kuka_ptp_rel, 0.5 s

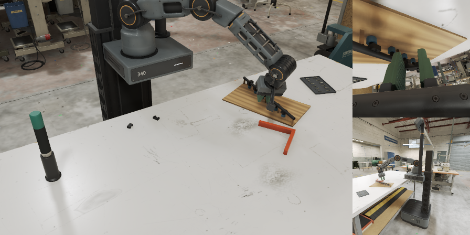R joints -29 70 57 21 75 -131, 494 319 67, -46 14 -87, -46 -88 10, 23. Torso joints 525. Base. Camera 1289 -524 732, -72 41 -57, 50 87 -1

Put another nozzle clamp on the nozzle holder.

PTP_REL {A1 -4.98, A2 7.62, A3 -15.17, A4 -4.51, A5 5.48, A6 -11.14}
GRIP(0.0)
